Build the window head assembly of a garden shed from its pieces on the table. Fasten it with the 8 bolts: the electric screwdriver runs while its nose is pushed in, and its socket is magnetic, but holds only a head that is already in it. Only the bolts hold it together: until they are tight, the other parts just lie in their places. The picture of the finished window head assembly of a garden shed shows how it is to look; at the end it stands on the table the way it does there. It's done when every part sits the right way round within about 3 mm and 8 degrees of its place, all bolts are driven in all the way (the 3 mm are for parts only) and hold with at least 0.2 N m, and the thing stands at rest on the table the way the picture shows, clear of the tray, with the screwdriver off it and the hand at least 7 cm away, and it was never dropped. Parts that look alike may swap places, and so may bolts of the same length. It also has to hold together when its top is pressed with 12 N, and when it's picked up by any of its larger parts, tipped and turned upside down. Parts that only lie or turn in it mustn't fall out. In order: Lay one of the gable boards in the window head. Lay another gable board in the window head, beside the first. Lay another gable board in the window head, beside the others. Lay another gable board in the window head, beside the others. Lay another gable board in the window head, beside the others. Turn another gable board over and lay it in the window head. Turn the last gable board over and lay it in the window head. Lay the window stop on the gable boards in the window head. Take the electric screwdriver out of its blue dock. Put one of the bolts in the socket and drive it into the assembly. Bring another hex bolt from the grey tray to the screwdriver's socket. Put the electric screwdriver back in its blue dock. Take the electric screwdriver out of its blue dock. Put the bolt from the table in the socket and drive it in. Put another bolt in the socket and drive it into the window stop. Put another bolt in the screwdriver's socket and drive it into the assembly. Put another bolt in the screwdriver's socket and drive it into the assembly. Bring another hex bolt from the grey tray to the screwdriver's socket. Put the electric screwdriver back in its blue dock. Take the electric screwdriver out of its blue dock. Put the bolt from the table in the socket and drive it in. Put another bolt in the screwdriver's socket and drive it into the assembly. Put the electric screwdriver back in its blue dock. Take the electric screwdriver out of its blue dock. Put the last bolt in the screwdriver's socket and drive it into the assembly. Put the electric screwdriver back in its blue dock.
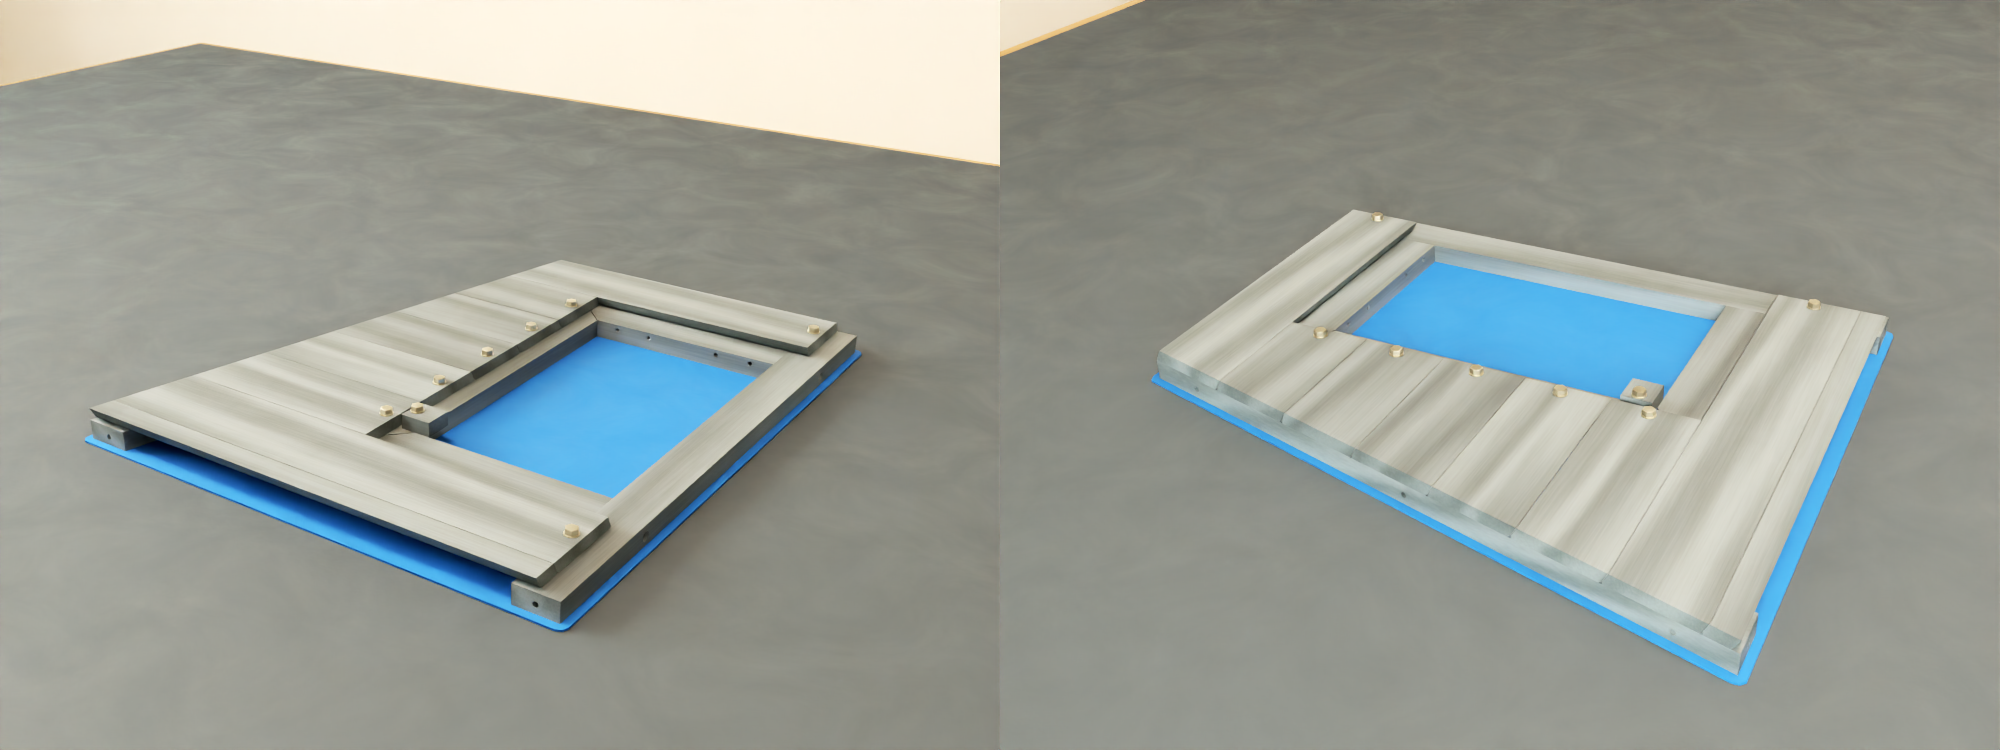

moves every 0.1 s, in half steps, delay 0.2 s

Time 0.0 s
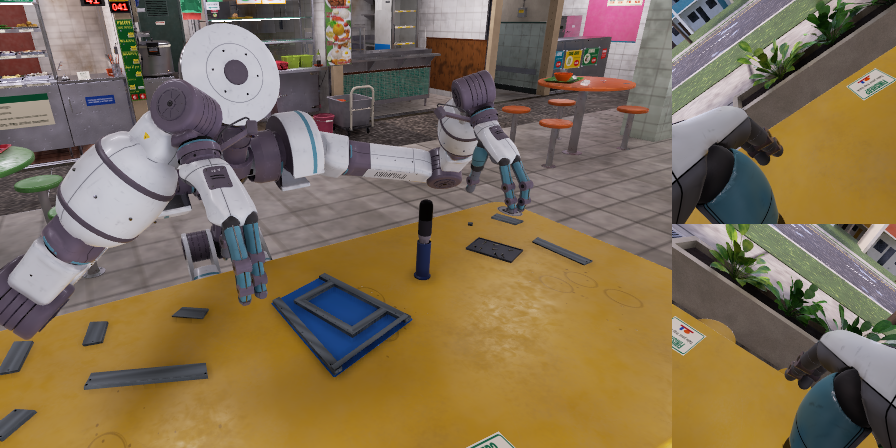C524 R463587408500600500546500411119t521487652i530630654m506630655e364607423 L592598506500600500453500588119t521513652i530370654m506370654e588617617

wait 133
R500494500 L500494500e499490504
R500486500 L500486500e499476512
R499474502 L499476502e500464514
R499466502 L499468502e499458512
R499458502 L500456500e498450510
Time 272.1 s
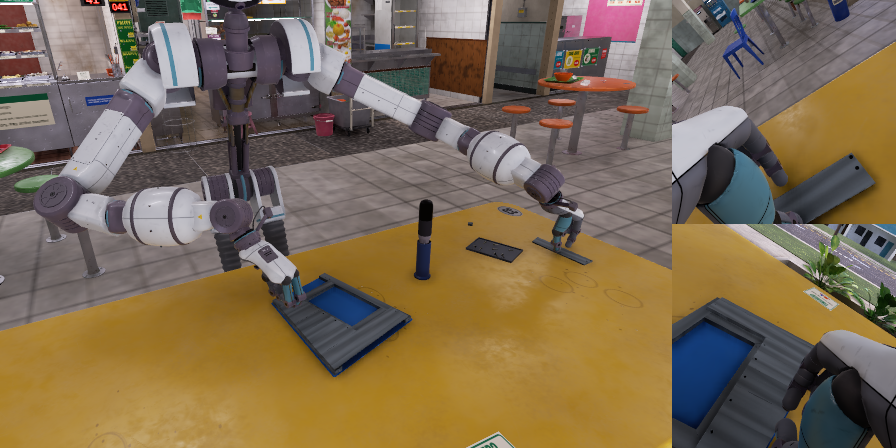C524 R468659489510599508570498429002t524542633i527575635m509554593e330604524 L675667572501600501414501449018t521468653i522414655m509446593e581584645

L496508498
R501500498 L496508498t500504500
L496508498501500498500
L495506497
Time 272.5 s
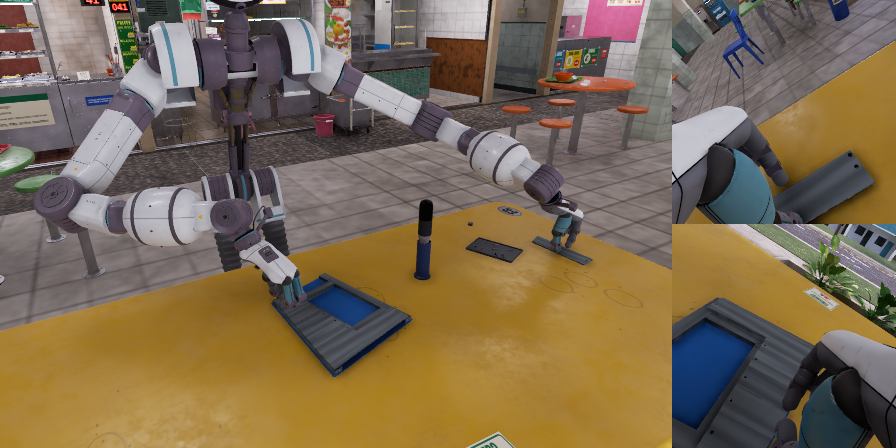C524 R468659489510599508570498429002t524542633i527575635m509554593e330604524 L675667572501600501414501449018t521469653i522414655m509446593e581584645

L495506497
L495504497
L495504497
L494504495
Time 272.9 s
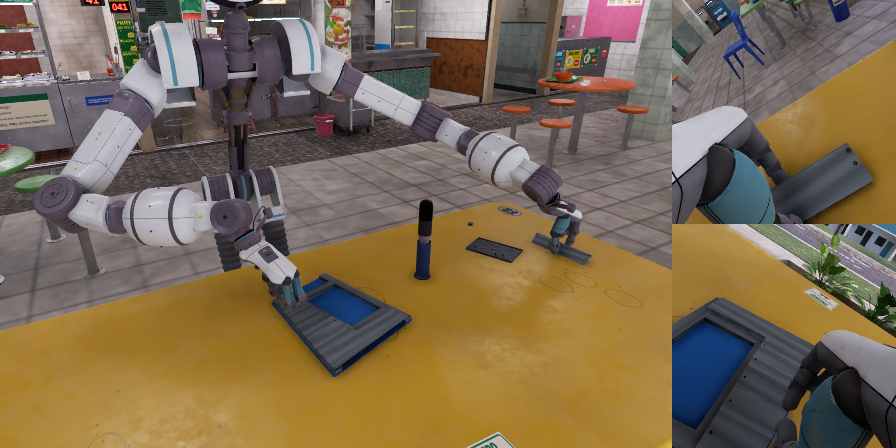C524 R468659489510599508570498429002t524542633i527575635m509554593e330604524 L674667571502600501414502449020t521471653i522414655m509446593e581584645

L492506494
L492504494
L493504497
hold
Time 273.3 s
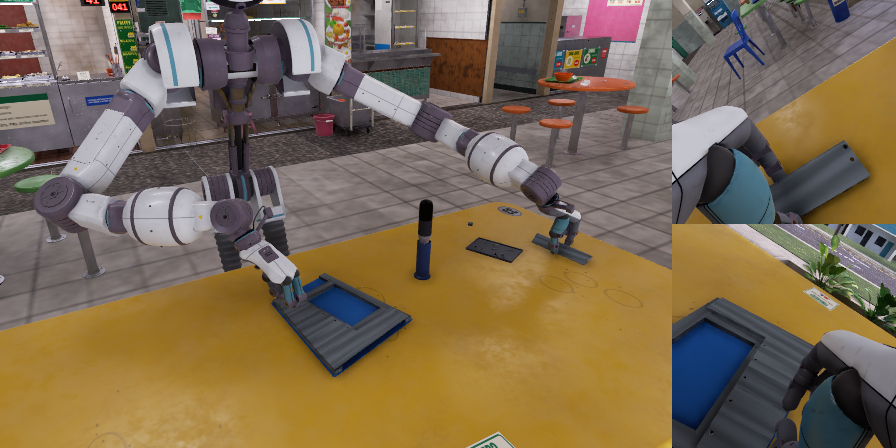C524 R468659489510599508570498429002t524542633i527575635m509554593e330604524 L673668570502600501414502449018t521469653i522414655m509446593e581585646

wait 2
Lt500504501
Le460570486
Lt500498500i500504500
L496506505504500497500t500493500i501505500
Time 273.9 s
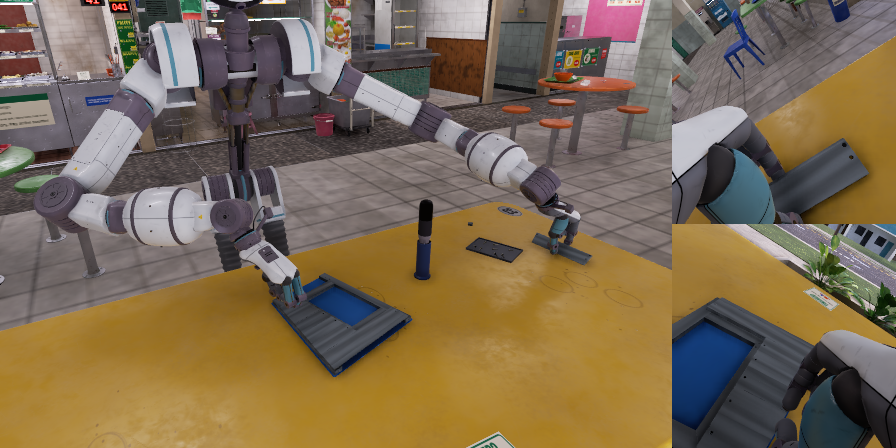C524 R468659489510599508570498429002t524542633i527575635m509554593e330604524 L673667570502600501414502449020t521470653i522414655m509446593e579588645

L498500504505500494500i501505500
L500498500506500492500t500494500i501505500
L502498501504498491500t500495500i500505500
L503498499504498491500t500495500i500505500
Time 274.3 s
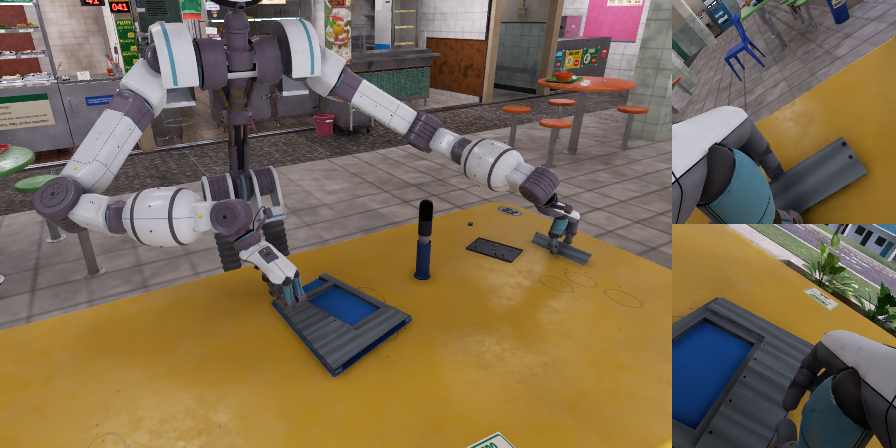C524 R468659489510599508570498429002t524542633i527575635m509554593e330604524 L672667570504600503414505449013t521465654i523419655m509446593e576593644

L505500503506496492500t500499500i501505500
L507500503507492490500i501505500
L509500504506490487500i501505500
L510500507506490487500i500505500
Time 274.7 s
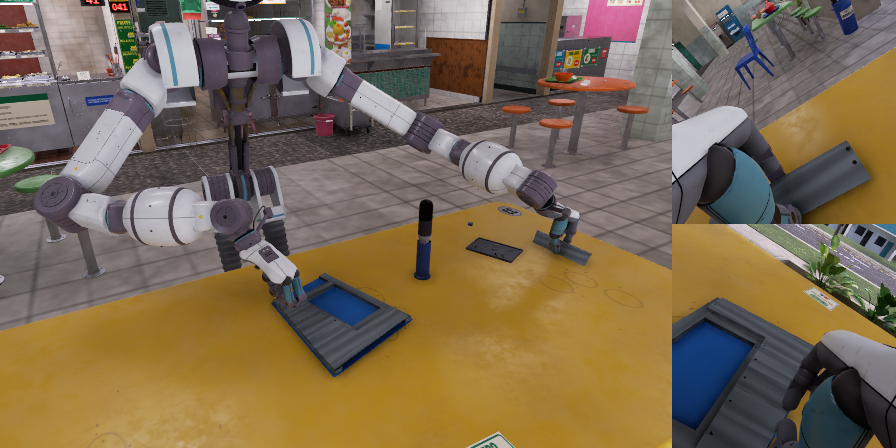C524 R468659489510599508570498429002t524542633i527575635m509554593e330604524 L673667571511599508417514446007t521463654i524425655m509446593e575594642

L507502508505494489500i500505500
L505502504504498491500i500506500
L505502503t500494499i500496499
L507502503t500492499i499494499
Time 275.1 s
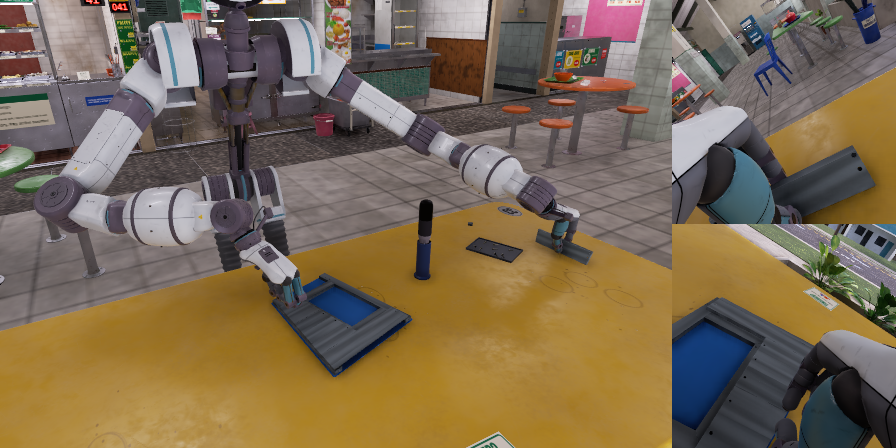C524 R468659489510599508570498429002t524542633i527575635m509554593e330604524 L675666572518598511421521443006t521464654i524430655m509446593e574595640

Lt500493499i499492499
L500498500502506501500t500500499i499493500
L493498497502510501500t500503500i499496500
L486498491501510503500t500507500i499495500
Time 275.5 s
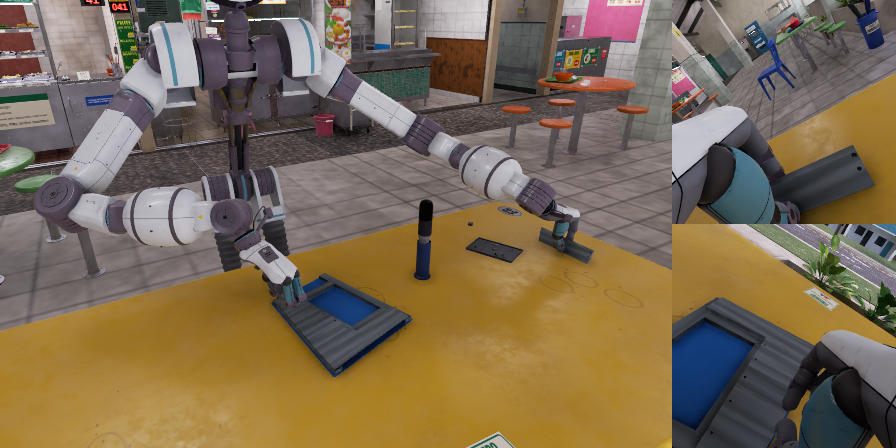C524 R468659489510599508570498429002t524542633i527575635m509554593e330604524 L676666572519597512421523444002t521457653i524424654m509446593e575595641

L481500489500508504500
L480498486
L477500487499502502500t500502500
L477500487498502504500
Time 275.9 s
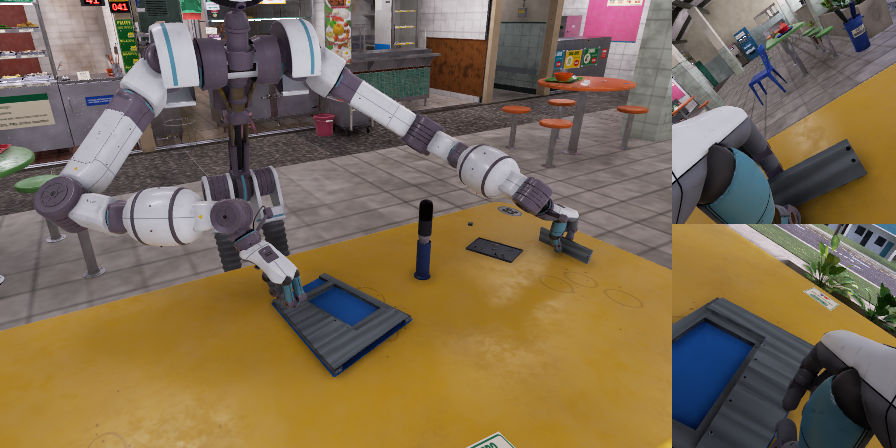C524 R468659489510599508570498429002t524542633i527575635m509554593e330604524 L673666571518598512416522449010t521463653i523419654m509446593e574595643

L481498489
L485492491498500504500
L493486497497500507500t500505500i499496500
L504474502493500510500i499495500e513482510
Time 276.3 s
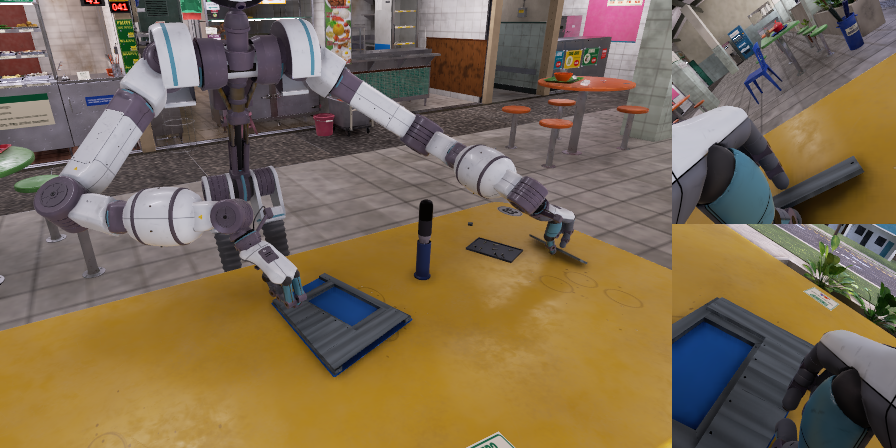C524 R468659489510599508570498429002t524542633i527575635m509554593e330604524 L668665568517598511416520450012t521465653i523419654m509446593e574596644

L511466505492500512500
L518462509492500512500t500505500i499495500
L517468510494500513500t500506500i499495500
L514472509494500513500
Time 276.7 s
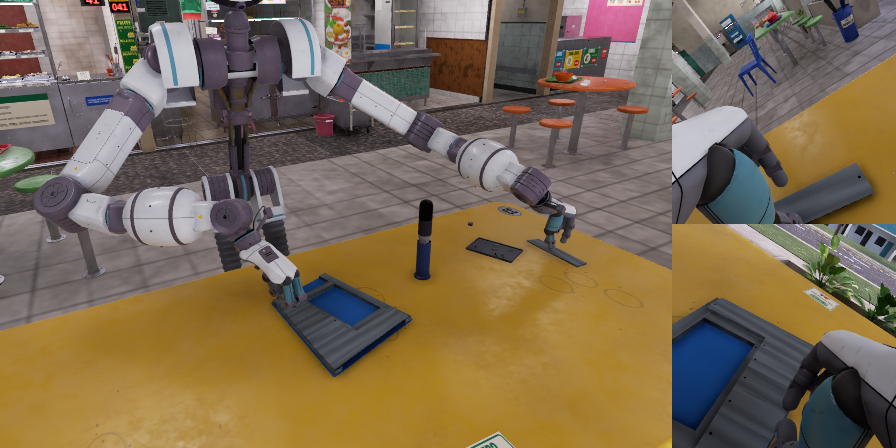C524 R468659489510599508570498429002t524542633i527575635m509554593e330604524 L670659568509599505414510449020t521470653i522414655m509446593e577592647

L507482503493500510500
L502490501i500499500
hold
L500500500
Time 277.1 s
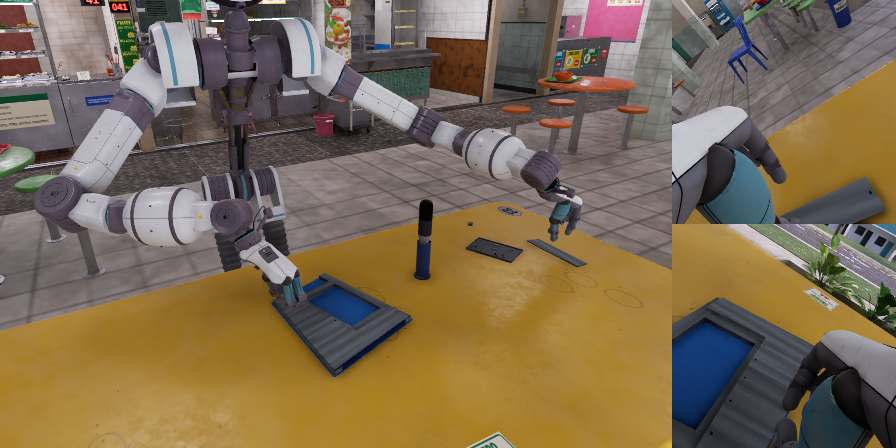C524 R468659489510599508570498429002t524542633i527575635m509554593e330604524 L671655569502600501414502449026t521475653i522410655m509446593e578589648

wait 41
Lt501502501i500497501
Lt500512502i499486502
Lt500524502i499472501
Lt500532499i500469498
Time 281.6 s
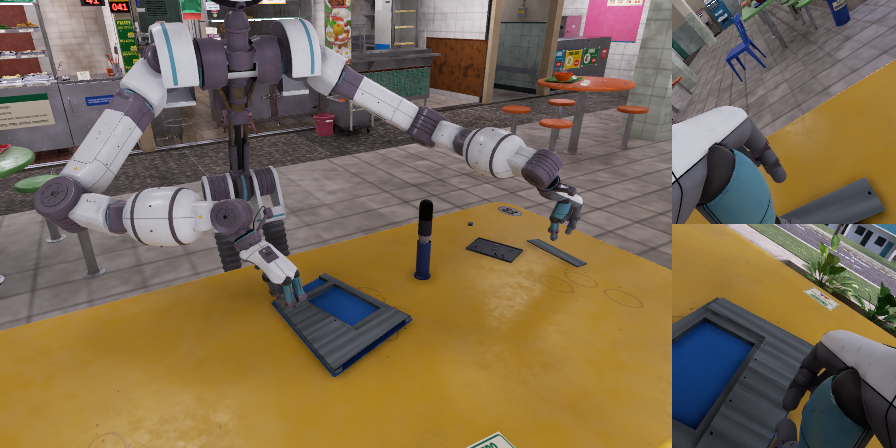C524 R468659489510599508570498429002t524542633i527575635m509554593e330604524 L671655569502600501414502449033t521478654i522405656m509446593e578589648

Lt501526498i501476496
Lt501516497
Lt500507498
hold
